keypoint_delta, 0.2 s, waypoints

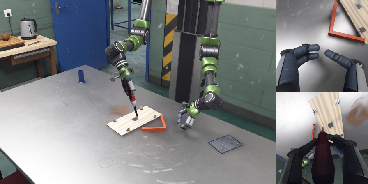R -27 631 1200, 25 97 1, -43 10 90, 19, tips 0 -18 145, 12 18 146, -12 18 146. L 232 793 1150, -59 80 -9, -21 -5 98, 12, tips 0 15 129, 12 -14 131, -12 -14 131. Base. Camera 836, 1 46 89, 100 -2 0

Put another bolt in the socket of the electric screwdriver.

R464500519451509511468503485t500518493i500484493m500484493 L521496481530519498508507508t500499500i500500500m500500500 B500500500
